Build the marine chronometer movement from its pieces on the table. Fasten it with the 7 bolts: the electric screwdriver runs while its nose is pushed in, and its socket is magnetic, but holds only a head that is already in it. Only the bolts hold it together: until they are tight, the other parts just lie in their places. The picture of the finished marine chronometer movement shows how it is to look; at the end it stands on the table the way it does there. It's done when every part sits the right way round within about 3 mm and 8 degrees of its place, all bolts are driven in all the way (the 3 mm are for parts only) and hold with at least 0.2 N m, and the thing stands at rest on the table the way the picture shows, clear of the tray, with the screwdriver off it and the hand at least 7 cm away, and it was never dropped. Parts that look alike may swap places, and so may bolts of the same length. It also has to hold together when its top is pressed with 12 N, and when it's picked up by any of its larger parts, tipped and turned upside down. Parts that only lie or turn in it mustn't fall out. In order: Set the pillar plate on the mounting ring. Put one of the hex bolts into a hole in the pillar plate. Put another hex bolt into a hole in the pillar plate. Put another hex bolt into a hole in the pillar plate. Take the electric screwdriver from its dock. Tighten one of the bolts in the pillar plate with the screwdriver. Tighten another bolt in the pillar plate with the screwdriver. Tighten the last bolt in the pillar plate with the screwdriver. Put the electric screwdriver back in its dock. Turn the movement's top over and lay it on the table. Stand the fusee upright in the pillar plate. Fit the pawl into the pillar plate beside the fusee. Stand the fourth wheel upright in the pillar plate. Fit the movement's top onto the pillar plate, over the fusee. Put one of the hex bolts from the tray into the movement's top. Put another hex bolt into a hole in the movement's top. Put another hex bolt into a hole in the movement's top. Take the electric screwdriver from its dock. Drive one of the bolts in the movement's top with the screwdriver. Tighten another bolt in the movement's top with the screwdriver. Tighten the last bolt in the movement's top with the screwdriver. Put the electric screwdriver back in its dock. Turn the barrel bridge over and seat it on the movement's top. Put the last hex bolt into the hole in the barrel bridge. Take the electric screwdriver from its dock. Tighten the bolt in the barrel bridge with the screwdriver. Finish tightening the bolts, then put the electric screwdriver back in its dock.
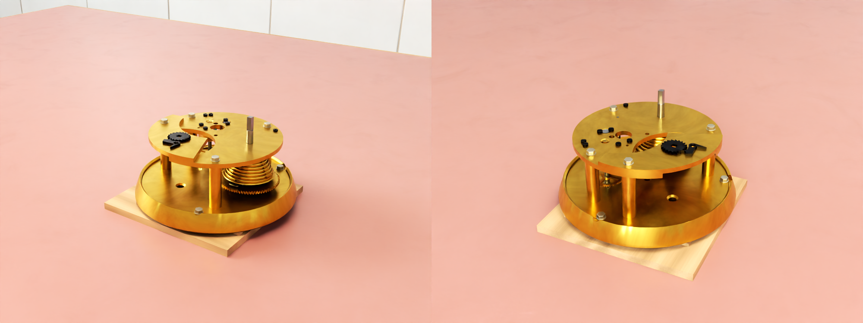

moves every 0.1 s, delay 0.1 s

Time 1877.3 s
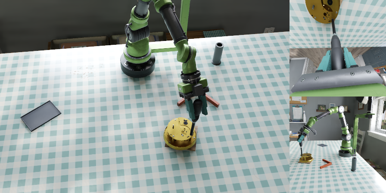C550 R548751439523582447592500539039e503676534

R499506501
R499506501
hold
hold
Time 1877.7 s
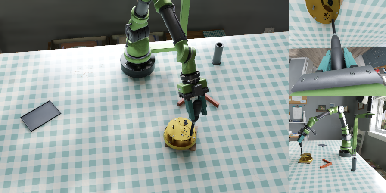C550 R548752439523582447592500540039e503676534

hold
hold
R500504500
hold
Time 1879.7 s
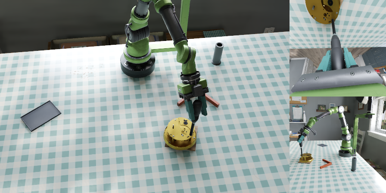C550 R548752439523582447592500540039e503676534

hold
hold
hold
hold
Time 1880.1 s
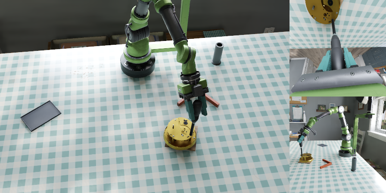C550 R548752439523582447592500540039e503676534

hold
hold
R500503500
R500500500
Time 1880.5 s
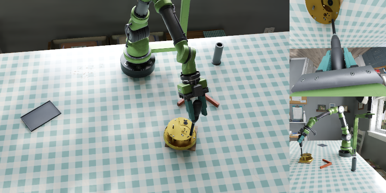C550 R548752439523582447592500540039e503676534

R500496500
R500492500
R501487503
R502486508
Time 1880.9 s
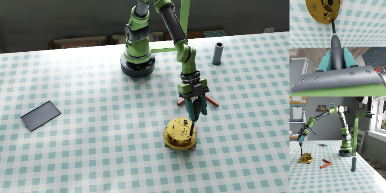C550 R548751439523582447592500539039e502676534

R504493513
R506498517
R506503515
R504505509
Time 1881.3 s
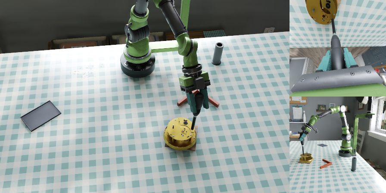C550 R549747444523582447592500539039e501675539

R501506504
R500505501
R500504500
R500503500
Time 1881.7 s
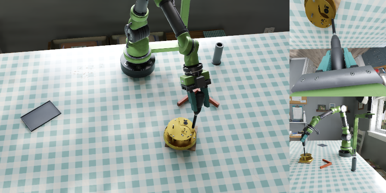C550 R550750446523582447592500539039e501674539

R500503500
R500503500
R500503501
R500504501
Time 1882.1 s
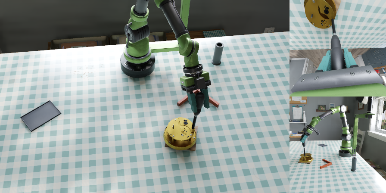C550 R550751446523582447592500539039e501675539

R500505501
hold
R500505501
hold
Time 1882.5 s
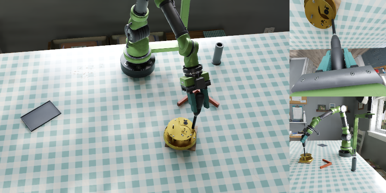C550 R550751446523582447591500540039e501674539

R499504500
hold
hold
hold
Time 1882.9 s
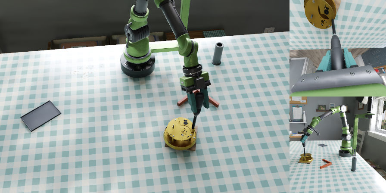C550 R550751446523581447592500540039e501674539

hold
hold
hold
hold
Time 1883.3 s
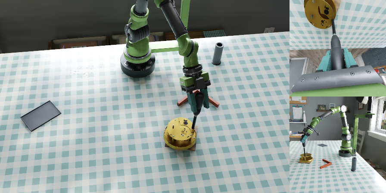C550 R550751446523581447592500540039e501674539

hold
hold
hold
hold
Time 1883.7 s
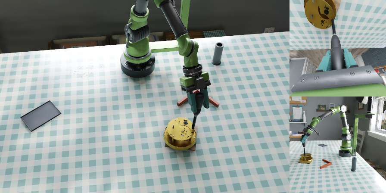C550 R550751446523581447592500540039e501674539

hold
hold
hold
hold
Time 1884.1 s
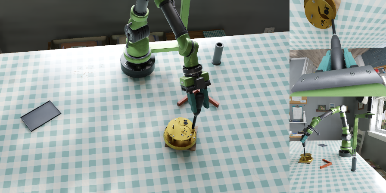C550 R550751446523581447592500540039e501674539

hold
hold
hold
hold
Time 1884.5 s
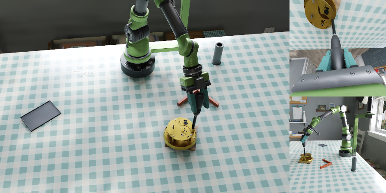C550 R550751446523581447592500540039e501674539

hold
hold
hold
hold
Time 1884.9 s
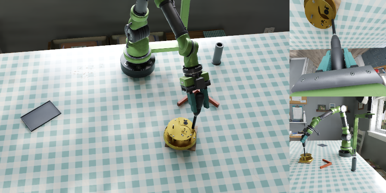C550 R550751446523581447592500540039e501674539

hold
hold
hold
hold
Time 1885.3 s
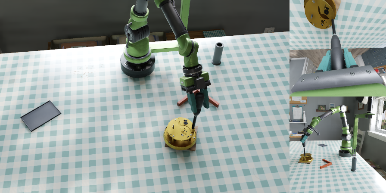C550 R550751446523581447592500540039e501674539

hold
hold
hold
R500502500
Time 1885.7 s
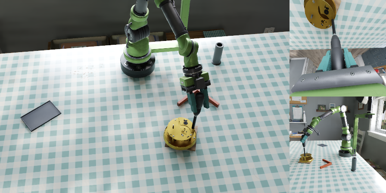C550 R550751446523581447592500540039e501674539

R500499500
R500495500
R499491499
R498488493
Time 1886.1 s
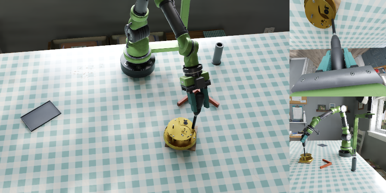C550 R550751446523582447592500539039e501674539

R496491487
R495497484
R495501484
R496506489
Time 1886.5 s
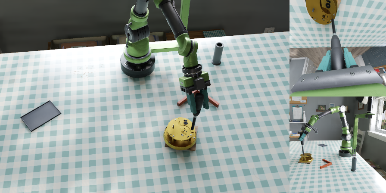C550 R549747441523582447592500539039e501675537

R498508496
R499507500
R499505500
R500503500
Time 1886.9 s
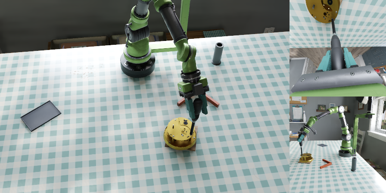C550 R548751439523582447592500539039e502676534

R500502500
R500503500
R500504500
R500505500
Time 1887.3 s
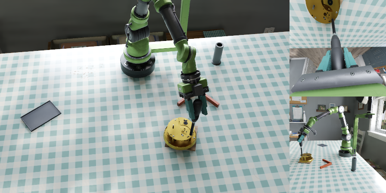C550 R548751439523582447592500539039e502676534

R500506500
R500506500
hold
hold
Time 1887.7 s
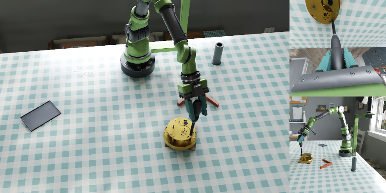C550 R548752439523582447592500540039e503676534

R500504500
hold
hold
hold
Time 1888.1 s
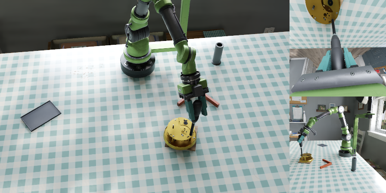C550 R548752439523582447592500540039e503676534

hold
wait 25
R500501500
R500498500
R500493500
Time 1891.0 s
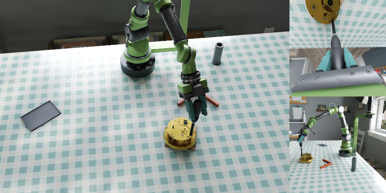C550 R548752439523582447592500540039e503676534

R501489501
R502485506
R503490512
R505495516
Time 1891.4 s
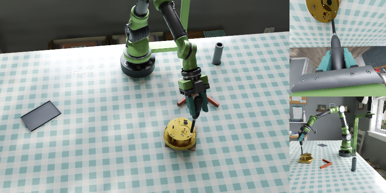C550 R548747441523582447592500539039e501675537

R506500516
R504504512
R502507507
R501506503
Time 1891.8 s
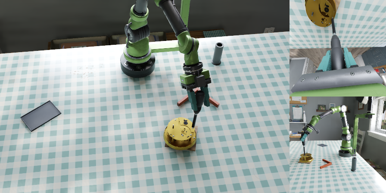C550 R550748446523582447592500539039e501674540

R500505501
R500504500
R500503500
R500503500
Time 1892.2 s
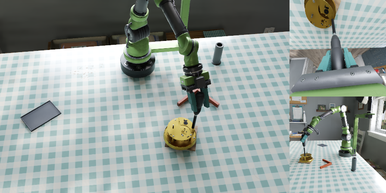C550 R550751446523581447592500539039e501674539

R500503500
R500504500
R500505501
R500505501
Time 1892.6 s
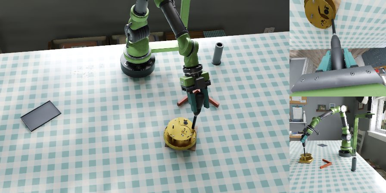C550 R550751446523582447592500539039e501674539

hold
hold
hold
R500505500
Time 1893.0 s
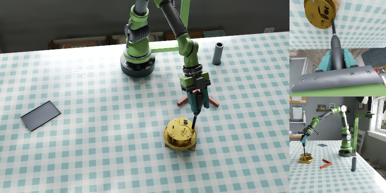C550 R550751446523581447592500540039e501674539

hold
hold
hold
hold
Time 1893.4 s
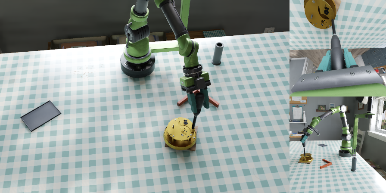C550 R550751446523582447592500540039e501675539

hold
hold
hold
hold
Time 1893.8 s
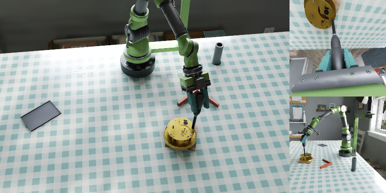C550 R550751446523582447592500540039e501675539

hold
hold
hold
hold
